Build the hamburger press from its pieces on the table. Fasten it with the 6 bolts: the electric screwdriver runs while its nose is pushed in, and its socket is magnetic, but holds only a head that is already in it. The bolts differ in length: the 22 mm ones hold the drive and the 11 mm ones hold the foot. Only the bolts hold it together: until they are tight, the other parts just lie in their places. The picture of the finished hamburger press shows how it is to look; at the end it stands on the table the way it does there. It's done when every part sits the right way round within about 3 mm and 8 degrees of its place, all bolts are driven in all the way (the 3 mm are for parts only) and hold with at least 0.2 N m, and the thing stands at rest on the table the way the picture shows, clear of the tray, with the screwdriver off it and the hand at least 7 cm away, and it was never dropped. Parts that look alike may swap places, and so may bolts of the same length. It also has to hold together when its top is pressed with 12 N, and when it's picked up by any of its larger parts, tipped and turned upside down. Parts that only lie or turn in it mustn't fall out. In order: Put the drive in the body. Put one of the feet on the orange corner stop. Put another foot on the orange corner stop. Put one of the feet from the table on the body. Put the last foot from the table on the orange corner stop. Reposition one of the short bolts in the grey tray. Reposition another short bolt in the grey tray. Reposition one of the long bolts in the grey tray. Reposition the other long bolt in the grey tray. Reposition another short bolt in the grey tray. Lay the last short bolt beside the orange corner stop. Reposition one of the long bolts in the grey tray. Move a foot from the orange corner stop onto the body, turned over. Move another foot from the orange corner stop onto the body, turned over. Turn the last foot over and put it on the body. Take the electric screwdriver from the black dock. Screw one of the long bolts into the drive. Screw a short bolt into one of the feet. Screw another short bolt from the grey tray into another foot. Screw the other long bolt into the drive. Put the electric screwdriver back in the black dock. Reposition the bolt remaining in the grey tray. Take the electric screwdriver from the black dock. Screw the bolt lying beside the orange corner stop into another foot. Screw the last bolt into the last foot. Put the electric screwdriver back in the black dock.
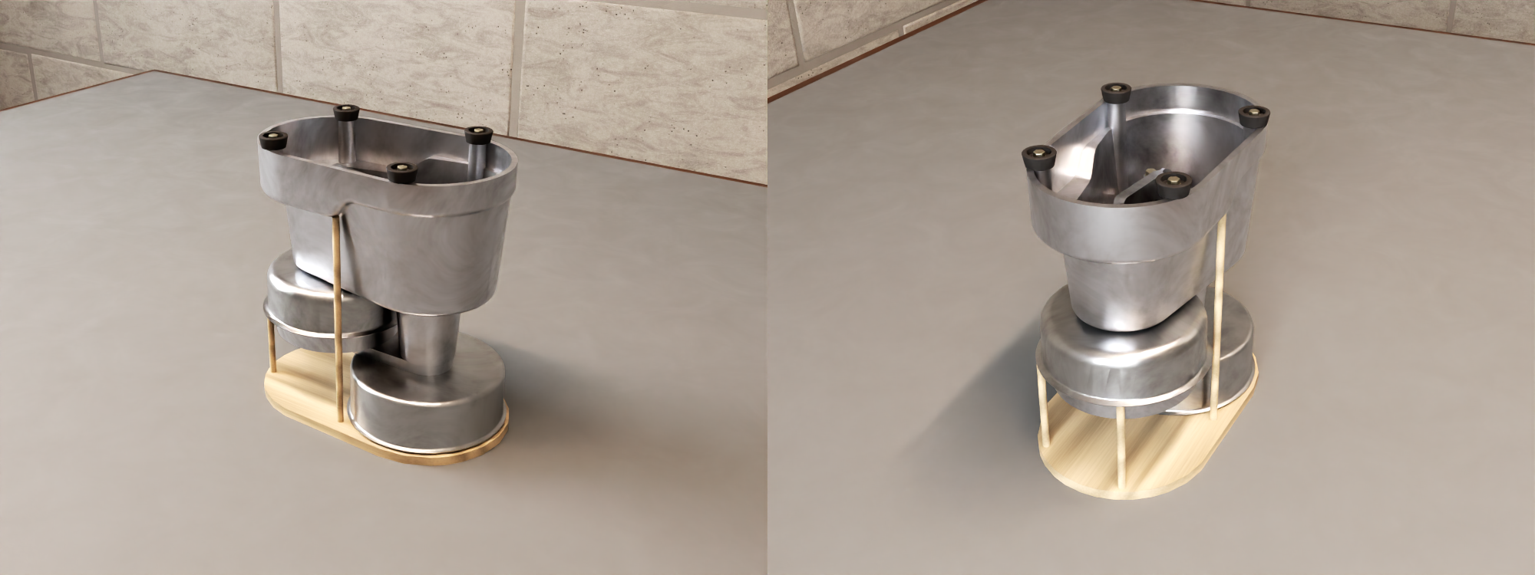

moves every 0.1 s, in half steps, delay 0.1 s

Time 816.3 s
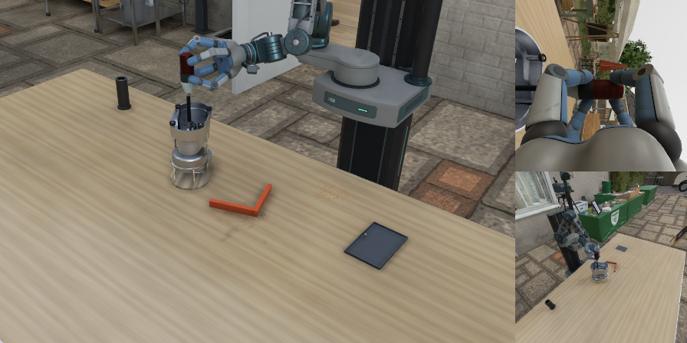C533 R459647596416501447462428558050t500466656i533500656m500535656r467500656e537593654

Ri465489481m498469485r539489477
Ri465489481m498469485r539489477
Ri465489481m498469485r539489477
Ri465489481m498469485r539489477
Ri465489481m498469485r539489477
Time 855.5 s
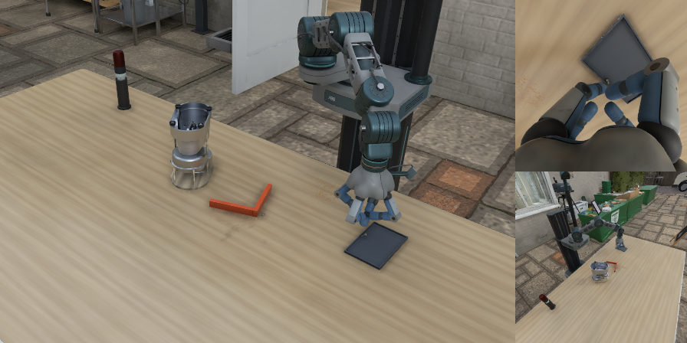C533 R571716527500600500439500421002t500500658i521500624m500521624r479500625e559619590

R500516502
hold
hold
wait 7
R502498498
R503498493
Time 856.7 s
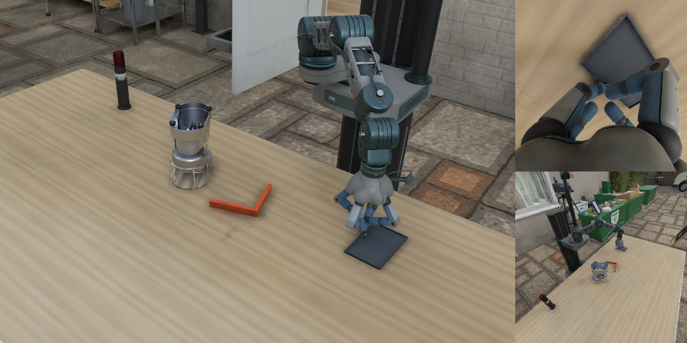C533 R571720527500600500439500421002t500500658i521500624m500521624r479500625e559620589

R504498491
R504500491
R504500491
R504502491
R504502491
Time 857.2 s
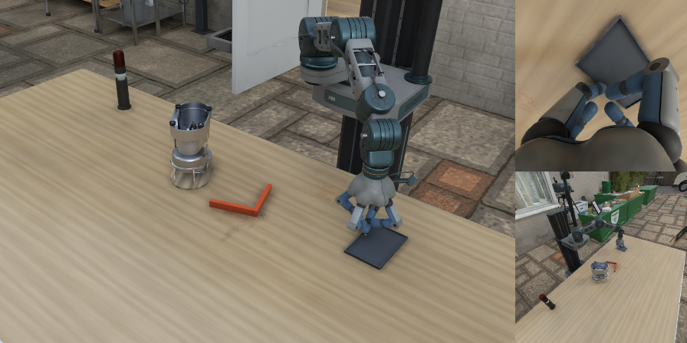C533 R572719525500600500439500421002t500500658i521500624m500521624r479500625e560621588

R504502491
R504502491
R504502491
R504500491
R504498491
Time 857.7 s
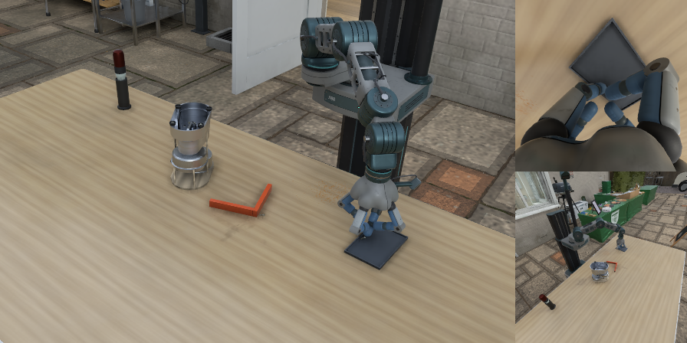C533 R573720523500600500439500421002t500500658i521500624m500521624r479500625e561623586

R503490493
R499476496
R487468497
R472468496
R464474496
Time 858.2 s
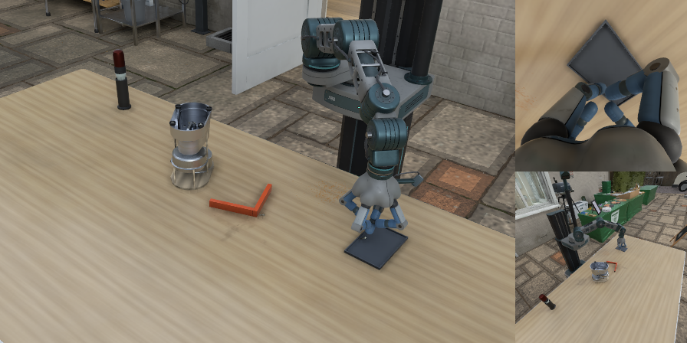C533 R573716521500600500439500420002t500500658i521500624m500521624r479500625e561621586

R466480495
R479488499
hold
hold
hold
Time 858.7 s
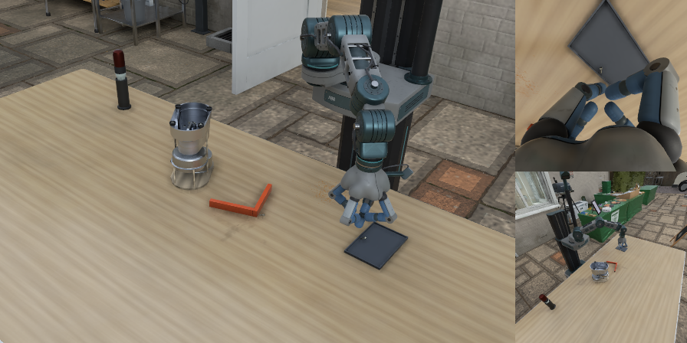C533 R566711520500600500439500421002t500500658i521500624m500521624r479500625e558619587

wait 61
Rt500498501i501500502m500501502r499500502
Rt500481507i515500518m500509515r485500518
Rt500452510i551500532m500534532r449500532
Rt500424503i587500519m500559532r413500519
Rt500432495i582500500m500562518r418500500
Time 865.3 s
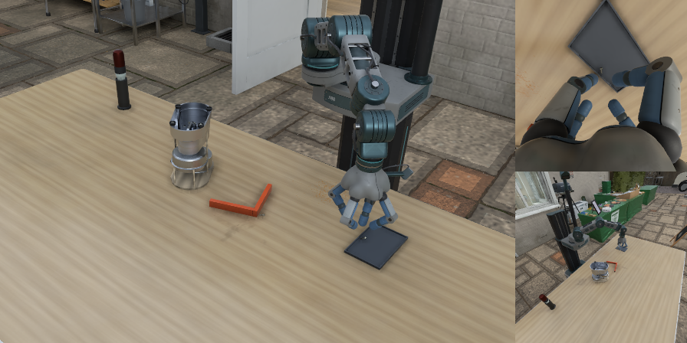C533 R566712520500600500439500421053t500467667i548500651m500539648r451500651e558619586

Ri557500484r442500483
Rt500481494i528500484r473500484
Rt500491496m500508498r488500491
Rm500503499
hold
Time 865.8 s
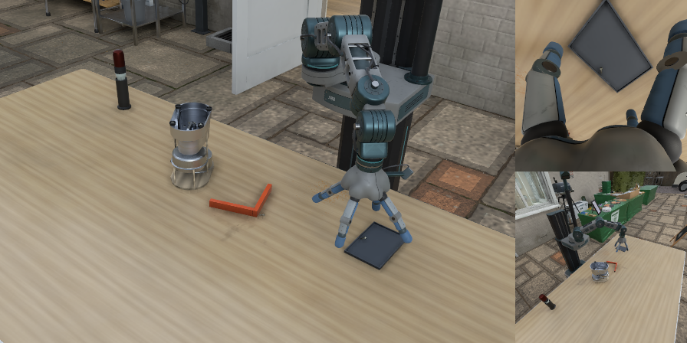C533 R566711520500600500439500421161t500408659i623500639m500593658r377500639e558619586

hold
Rt500499500
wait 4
Rt500501500m500499500
Rt500512500m500488500
hold
Rt500510499m500490499
Rt500510499m500490499
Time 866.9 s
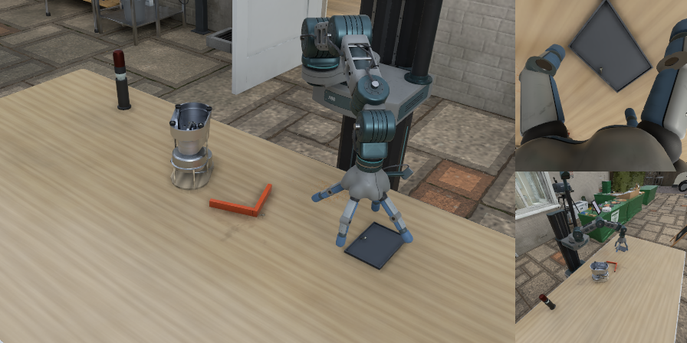C533 R566712520500600500439500421149t500416658i624500638m500584658r376500638e558619586

Rt500511500m500489500
Rt500512500m500488500
Rt500512500m500488500
Rt500512500m500489500
Rt500512500m500488500
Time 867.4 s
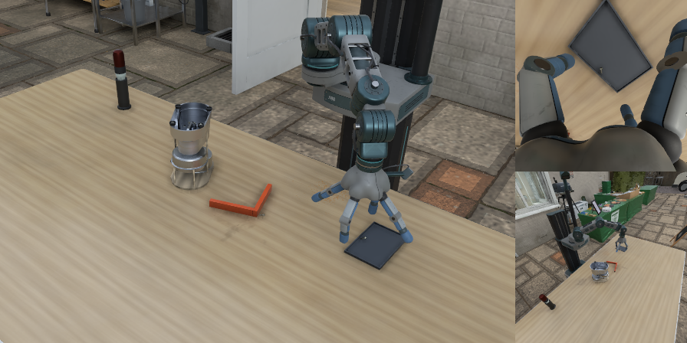C533 R566712520500600500439500421117t500433658i624500638m500569658r376500638e558619586

Rt500512500m500488500
Rt500512500m500488500
Rt500512496m500488500
Rt500512486m500488493
Rt500511479m500488484
